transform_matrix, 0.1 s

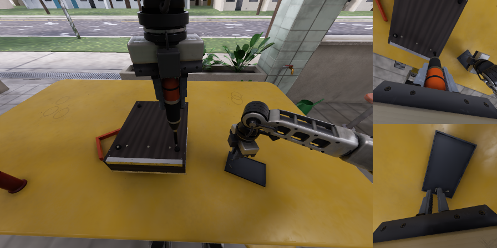R 384 -194 47, 1 -2 -100, -100 -9 -1, 13. L 352 32 318, 1 0 -100, 16 -99 0, 34. Base. Head 0 45. Camera 121 0 481, 71 0 -71, 0 -100 0
right matrix: 0.085 -0.996 0.011 0.384 -0.996 -0.085 -0.022 -0.194 0.023 -0.009 -1.000 0.047; gripper: 0.013
left matrix: 0.987 0.163 0.007 0.352 0.163 -0.987 0.001 0.032 0.007 0.000 -1.000 0.318; gripper: 0.034
base: 0.000 0.000 0.000
head: 0.000 0.787

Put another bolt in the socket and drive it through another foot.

right matrix: 0.024 -1.000 0.002 0.383 -1.000 -0.024 0.003 -0.195 -0.003 -0.002 -1.000 0.043
left matrix: 0.987 0.163 0.007 0.351 0.163 -0.987 0.002 0.032 0.007 0.000 -1.000 0.319; gripper: 0.024
head: 0.003 0.787
